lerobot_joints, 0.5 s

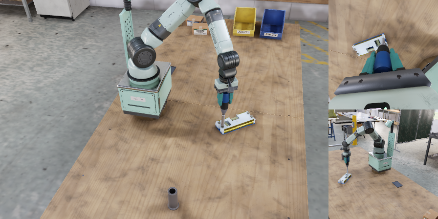R joints -36 45 -57 118 -126 -48 6, 413 -84 195, 0 0 -100, -87 -50 0, 38. Camera 523 -1309 1183, -24 72 -65, 96 27 -5
{"j1.pos": -35.6, "j2.pos": 45.5, "j3.pos": -56.7, "j4.pos": 118.4, "j5.pos": -126.1, "j6.pos": -47.6, "j7.pos": 6.0, "grip.pos": 40}

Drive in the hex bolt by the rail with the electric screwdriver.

{"j1.pos": -35.3, "j2.pos": 46.0, "j3.pos": -55.9, "j4.pos": 118.6, "j5.pos": -125.2, "j6.pos": -46.6, "j7.pos": 5.2, "grip.pos": 0}
